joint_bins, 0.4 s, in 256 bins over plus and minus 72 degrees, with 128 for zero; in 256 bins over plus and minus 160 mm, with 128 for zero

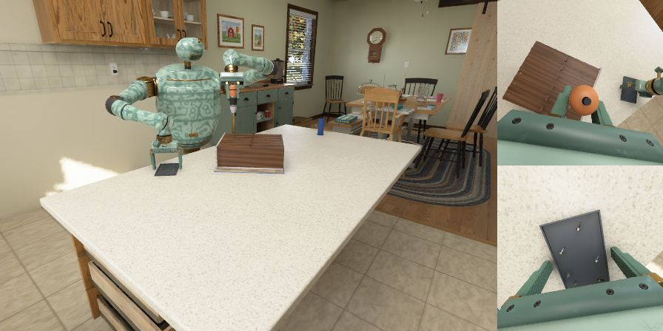R joints 90 34 -92 83 -128 96 35, 576 -198 778, 0 0 -100, -26 -97 0, 110. L joints 126 42 -88 113 116 -100 91, 548 140 1081, 51 -12 -85, -22 -97 0, 35. Torso joints 226. Base. Camera 1854 -268 1240, -88 33 -35, 35 94 0

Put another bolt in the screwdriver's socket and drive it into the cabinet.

137 128 128 128 131 137 123 254 128 128 128 128 128 128 128 0 128 128 128 128
